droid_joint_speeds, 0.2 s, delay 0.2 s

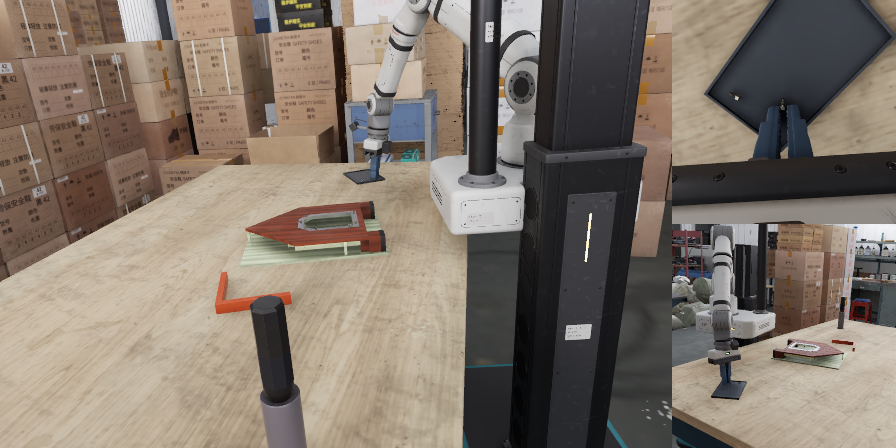R joints -32 52 95 9 27 -40, 557 334 17, 6 12 -99, 90 -43 0, 6. Torso joints 503. Base. Camera -1004 390 427, 94 5 -34, 2 -100 -8

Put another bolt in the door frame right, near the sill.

[-0.03, -0.24, 0.05, -0.05, 0.25, 0.16, 0.97, 0.000, 0.000, 0.000, 0.00]
